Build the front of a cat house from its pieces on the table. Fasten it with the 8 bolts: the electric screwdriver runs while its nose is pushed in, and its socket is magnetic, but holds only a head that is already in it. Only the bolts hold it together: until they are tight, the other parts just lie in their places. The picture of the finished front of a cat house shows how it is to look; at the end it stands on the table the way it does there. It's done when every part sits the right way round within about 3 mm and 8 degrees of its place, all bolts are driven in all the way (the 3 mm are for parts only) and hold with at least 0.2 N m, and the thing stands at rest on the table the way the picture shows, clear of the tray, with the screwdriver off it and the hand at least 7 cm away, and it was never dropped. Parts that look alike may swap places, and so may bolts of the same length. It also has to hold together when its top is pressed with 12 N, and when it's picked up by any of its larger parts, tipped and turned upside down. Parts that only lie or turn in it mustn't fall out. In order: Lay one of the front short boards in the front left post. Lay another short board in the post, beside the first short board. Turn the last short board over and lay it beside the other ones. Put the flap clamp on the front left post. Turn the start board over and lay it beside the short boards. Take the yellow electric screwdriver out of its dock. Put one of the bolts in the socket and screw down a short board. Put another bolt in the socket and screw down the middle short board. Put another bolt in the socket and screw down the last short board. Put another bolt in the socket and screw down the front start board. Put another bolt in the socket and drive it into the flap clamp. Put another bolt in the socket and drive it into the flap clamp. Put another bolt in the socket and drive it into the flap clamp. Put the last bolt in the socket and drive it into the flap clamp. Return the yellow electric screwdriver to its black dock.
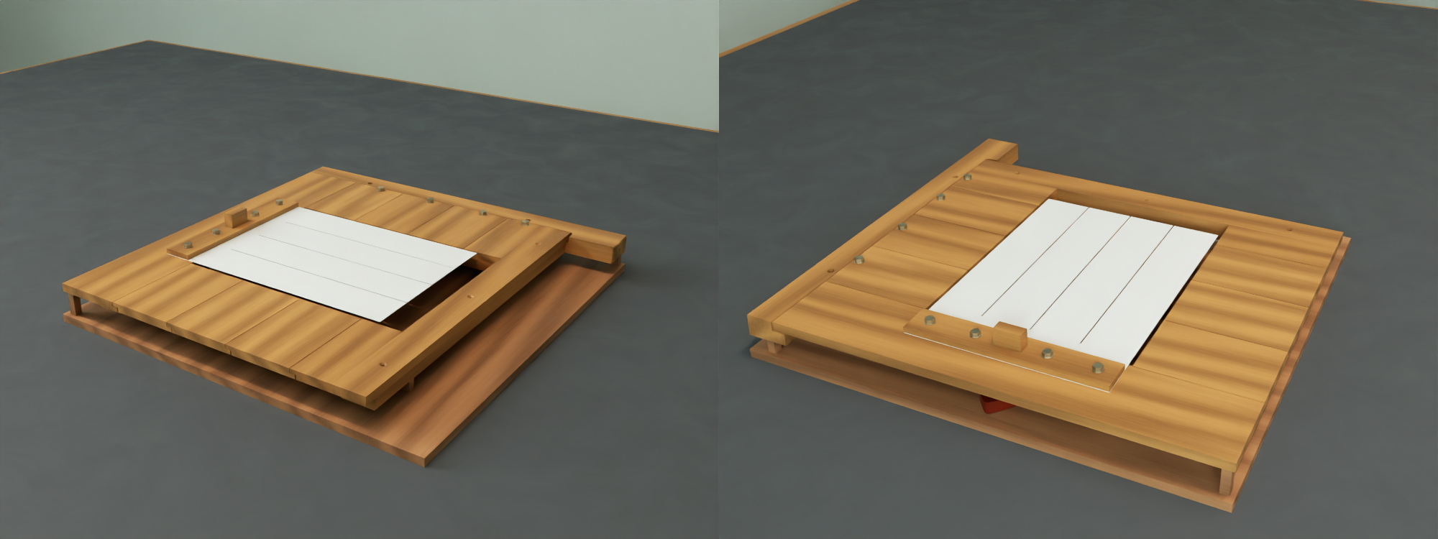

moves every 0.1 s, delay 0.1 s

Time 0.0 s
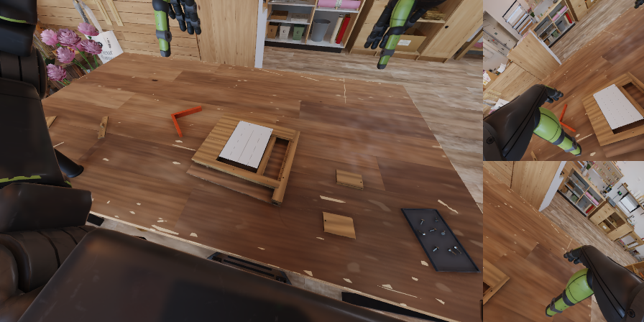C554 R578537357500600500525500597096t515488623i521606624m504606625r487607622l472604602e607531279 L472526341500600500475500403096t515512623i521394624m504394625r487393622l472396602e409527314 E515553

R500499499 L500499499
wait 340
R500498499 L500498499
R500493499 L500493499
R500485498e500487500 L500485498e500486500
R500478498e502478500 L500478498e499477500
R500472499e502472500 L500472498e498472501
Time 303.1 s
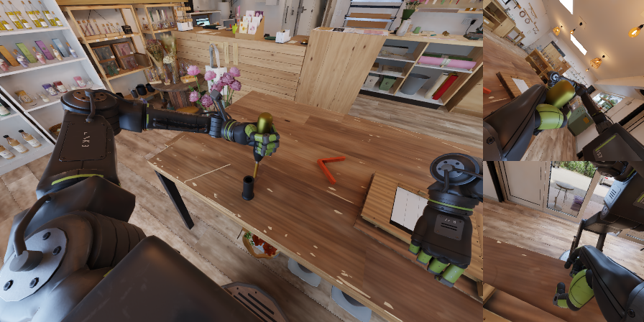C546 R612607273528594479436502423019t517523607i517570608m506544574r490540566l479539559e621541236 L518560320525493403404514475000t535435602i520465573m505466573r491471570l480472568e417545331 E531545

Lr499488476l498489477 B504455500
B504450499
B505445499
B506441500
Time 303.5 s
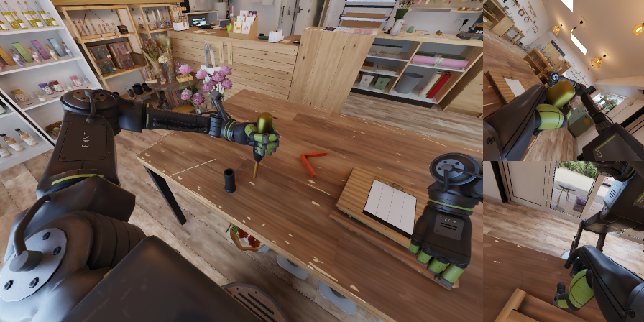C546 R612607273528594479436502423019t517523607i517570608m506544574r490540566l479539559e620541237 L517560320524493403404514475000t536435602i520465573m506466573r491471570l480472568e416545332 E531545

Ll499489477 B506437500
L501498499 B506434499
Lt498491494 B506431499
R500499498 Lm499491477 B507430500
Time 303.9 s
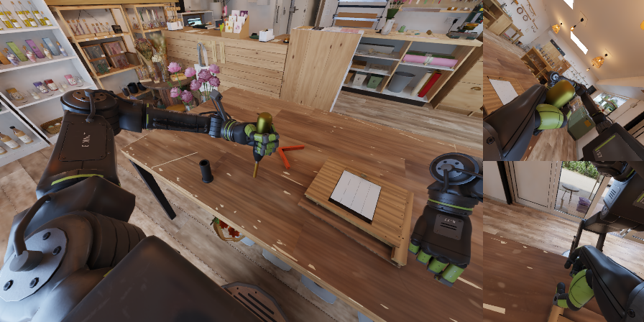C546 R612607273528594479436502423019t517523607i517570608m506544574r490540566l479539559e619541237 L517560320524493403404514475000t536435602i520465573m506466573r491471570l480473568e415545332 E531545

B507429500
B507428500
B506429500
Lt498491495 B506429500
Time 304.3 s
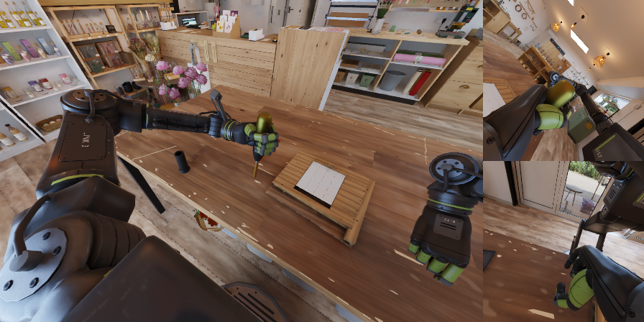C546 R611607273528594479436502423019t517523607i517570608m506544574r490540566l479539559e618541237 L517560320524494403404514475000t536435602i520465573m505466573r491471570l480473568e415545333 E531545

B506431499
B506432499
B506436499
B506439500
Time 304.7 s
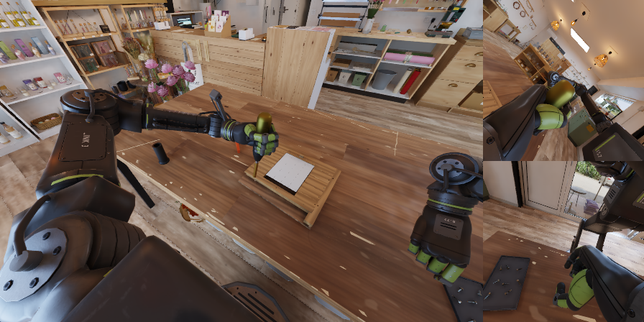C546 R611607273528594479436502423019t517523607i517570608m506544574r490540566l479539559e618541237 L517560320524494403404514475000t536436603i520465573m505466573r491471570l480473568e415545333 E531545

B506443500
B505447500
B504452500
Ll498489478 B504457500
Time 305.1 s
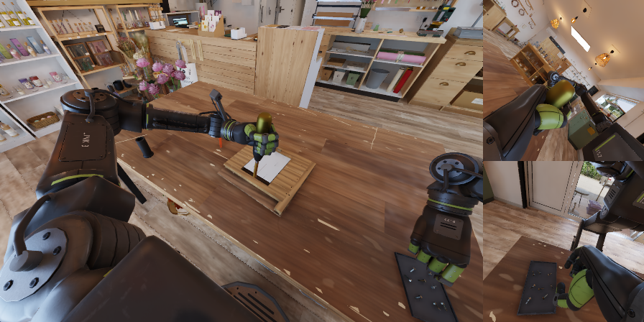C546 R611607273528594479436502423019t517523607i517570608m506544574r490540566l479539559e619541237 L517560320524494403404514475000t536436603i520465573m505466573r491471570l480473568e415545332 E531545

Li501493479 B504463500
Lr498488476 B503470500
B502477500
Ll499489478 B501483500
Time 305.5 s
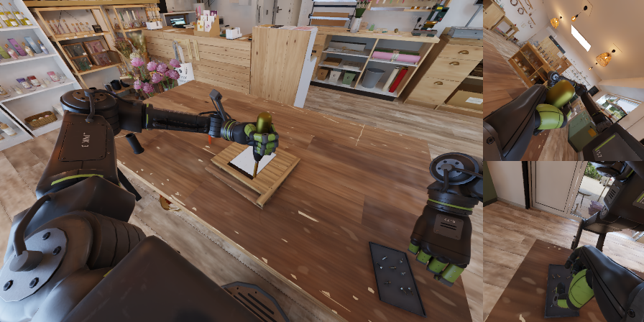C546 R611607273528594480436502423019t517523607i517570608m506544574r490540566l479539559e620541236 L517560320524494403404514475000t536436603i520465573m505466573r491471570l480473568e416545332 E531545

Lm500491477 B501490499
Lr499488476
hold
hold
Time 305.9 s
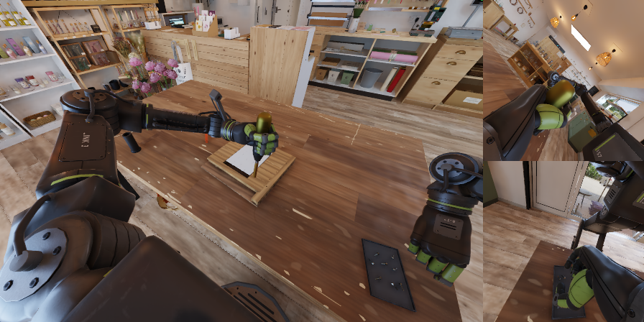C546 R611607273528594480436502423019t517523607i517570608m506544574r490540566l479539559e621541236 L517560320524494403404514475000t536436603i520465573m506466573r491471570l480473568e418545331 E531545

hold
Lt497490493
Li500493479
Ll499488479
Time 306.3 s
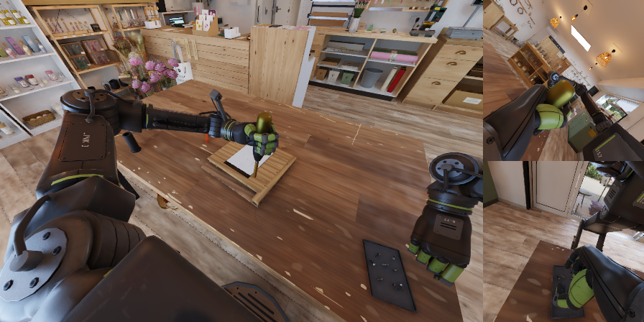C546 R611607273528594479436502423019t517523607i517570608m506544574r490540566l479539559e622541236 L517560320524494403404514475000t536435602i520465573m506466573r491471570l480473568e418545331 E531545

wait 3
Lt498491494
E498500
Ll498489479 E482502
E455505
E420508
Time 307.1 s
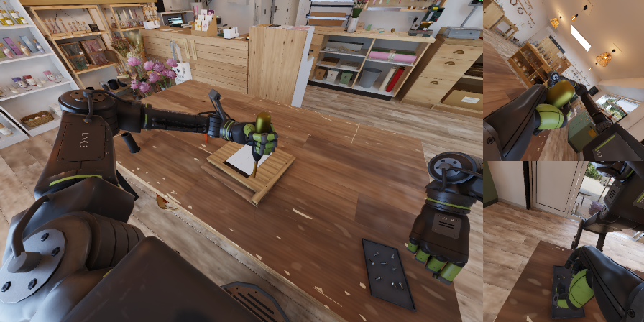C546 R611607275528594480438502422019t517523607i517570608m506544574r490540566l479539559e622541238 L516560320526494404405514473000t536435602i520465573m506466573r491471570l480473568e417545330 E530545

Lm499491477 E389511
Lr499488476 E366514
Ll499488480 E354516
E354516
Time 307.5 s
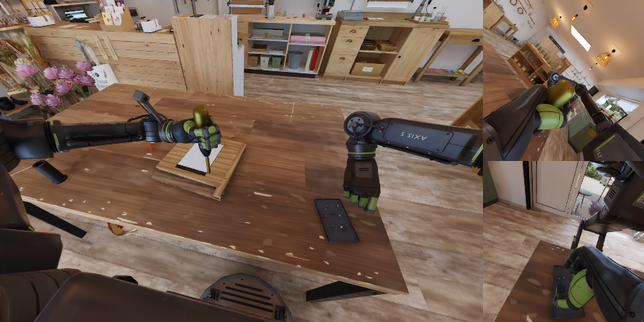C548 R583606316534594493474502403019t517523607i517570608m506544574r490540566l479539559e608540286 L478559319562494422423514437000t536435602i519465573m505466573r491471570l480473568e384544288 E507547

E367514
E391511
E424508
Li501493479
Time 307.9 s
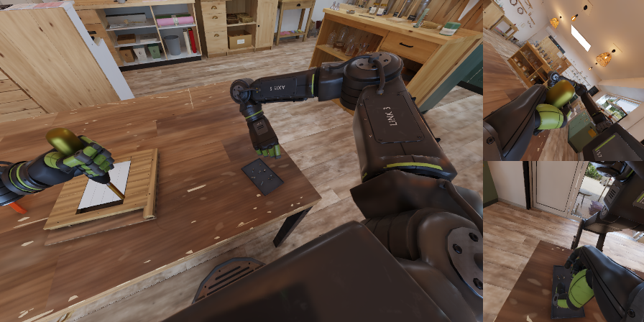C552 R522605348532594513532502405019t517523607i517570608m506544574r490540566l479539559e559538337 L432558293595494470471514405000t536435602i519465573m505466573r491471570l480473568e371543215 E473551

hold
hold
Ll498488480
hold
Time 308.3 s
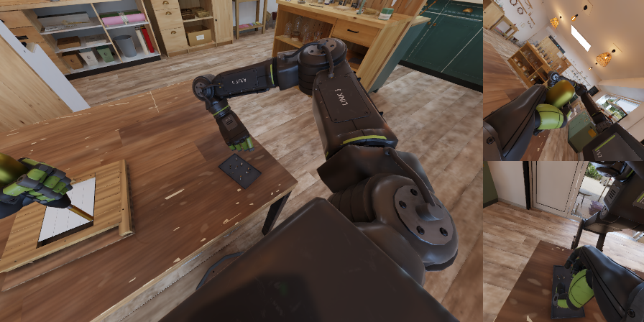C553 R505604350530594517545502411019t517523607i517570608m506544574r490540566l479539559e543538345 L424558283598494484485514402000t536435602i520465573m505466573r491471570l480473568e374543197 E465552

hold
Lm500491478
hold
hold
hold
hold
hold
Ll498488481
hold
hold
hold
Li500493479
hold
hold
Lm499491478
hold
hold
hold
hold
hold
hold
Li501493479
hold
Lm500491478
hold
hold
hold
Ll499489480
hold
hold
hold
hold
Ll498489480
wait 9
Ll499488480
hold
hold
hold
hold
hold
Ll498489480
hold
hold
Li500493479
hold
hold
hold
hold
hold
hold
E501500
E513499
Li501493479 E540496
Lr500488476 E574492
Ll499488480 E606489
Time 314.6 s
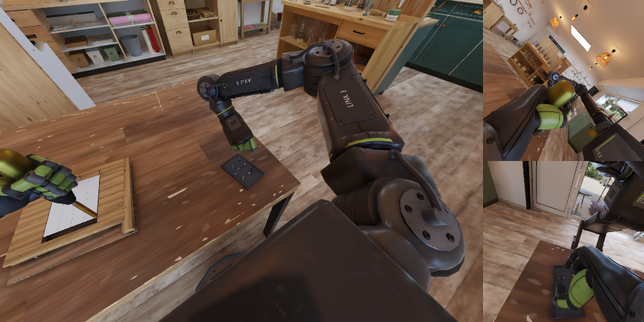C552 R511604350531594516541502409019t517523607i517570608m506544574r490540566l479539559e549538342 L427558287597494479480514403000t536435602i519465573m506466573r491471570l480472568e373543203 E468552

E627487
Lm499491478r499488476 E633486
E624487
E600490
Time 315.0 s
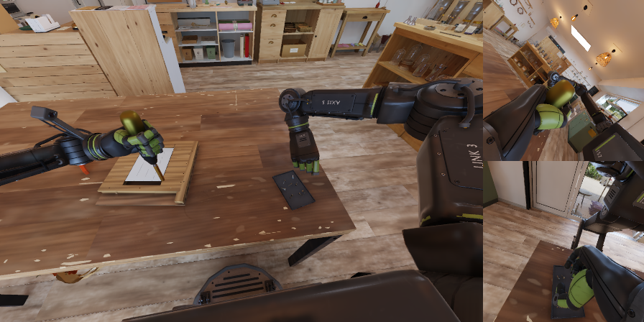C549 R566605330535594499493502400019t517523607i517570608m506544574r490540566l479539559e596539306 L462559314576494435436514424000t536435602i520465573m505466573r492471570l480472568e375544265 E496549

E565494
hold
Ll498489480
hold
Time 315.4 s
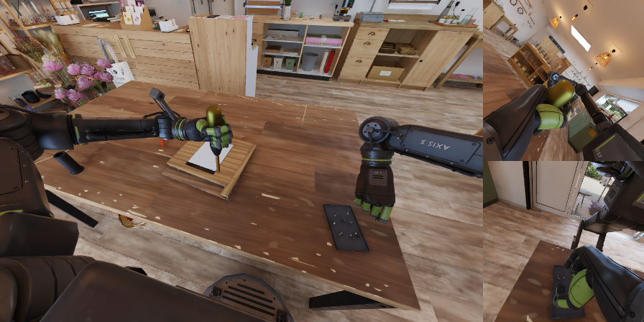C547 R596606301532594488459502409019t517523607i517570608m506544574r490540566l479539559e616540268 L493560322549494413414514450000t536435602i520465573m505466573r491471570l480472568e394544306 E516547

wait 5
Lr498488476
hold
hold
hold
Lr499488476
hold
Lm500491478
hold
Rt501506500i501494500 L501498498l499488480
R500500499500502500500t500512500i501488500 L505494497i500493479
R500500499501505500500t500511500i501488500 L510489495501500500500
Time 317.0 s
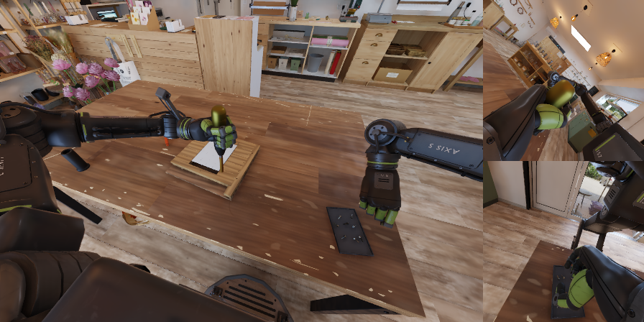C547 R597606300532594487458502409017t517525607i517569608m506544574r490540566l479539559e616540266 L494560322548494412414514452000t536435602i520465573m506466573r491471570l480472568e395544307 E517547

R500501500501510500500t500507500i500495500 L519481491502499499500
R501502500502514499500i500499500 L528473488502499499500
R501503500502516499500t500494499i500497499 L534467487502499499500
R502503501502518499500t500497498i501493497m500500497r500501498l500500498 L536465486
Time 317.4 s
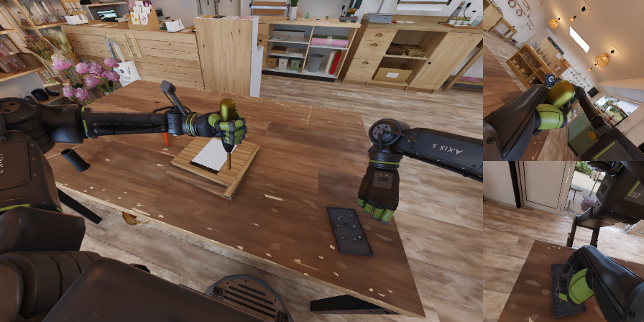C547 R597607300531594484446504416001t517536607i518559608m506544574r490540566l479539559e617541265 L502553319548494413414516451000t536435602i519465573m506466573r491471570l480472568e398542309 E517547

R501503501502518500500t500501498i501493497r500500497l501500497 L537465486501499500500l498489480
R501504501502518500500t501503498i501495498m500500497r500500497 L537464486
R501504501502519499500t501503499m500500497r500500497l501501497 L536464486i501493479e523481511
R500504501502519499500t500503499m500500497r500500497 L535465486500499501500
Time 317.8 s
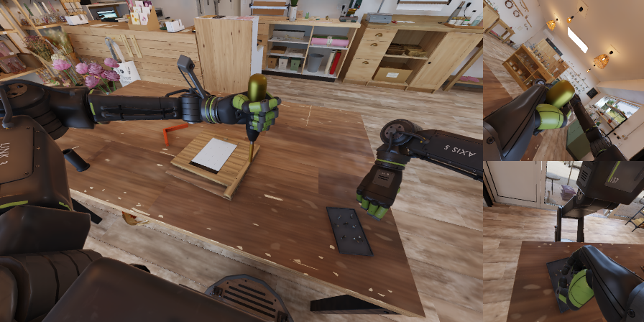C547 R597609301527594479426506433000t518535605i519553605m506544571r490540563l479539557e619542263 L517538314549494413414517451000t536435602i519465573m506466573r491471570l480472568e405536314 E517547

R500503500503518499500t500502502i499505503m500499504r500500502l500500502 L534467487
R500504500503518499500m500499504r500499503l500499503 L531470488500500501500
R501504501502518500500t500500502 L523478491500500502500
R500504501502518500500m500501502r500500502l500500502 L514486495
